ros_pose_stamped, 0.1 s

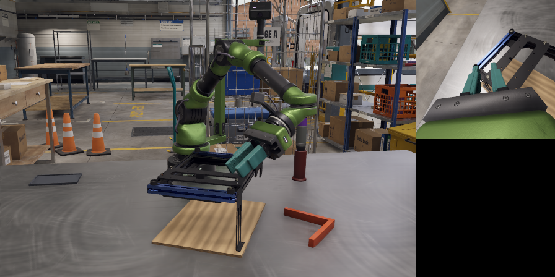R 422 -362 181, -31 -77 -56, -93 38 0, 26. Camera 859 -1052 431, -58 78 -22, 80 60 0
pose: {position: {x: 0.4221, y: -0.3624, z: 0.1805}, orientation: {x: 0.493, y: -0.732, z: 0.263, w: 0.390}}
gripper: {position: 0.0260}

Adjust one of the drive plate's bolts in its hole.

pose: {position: {x: 0.4219, y: -0.3626, z: 0.1794}, orientation: {x: 0.493, y: -0.732, z: 0.262, w: 0.390}}
gripper: {position: 0.0130}
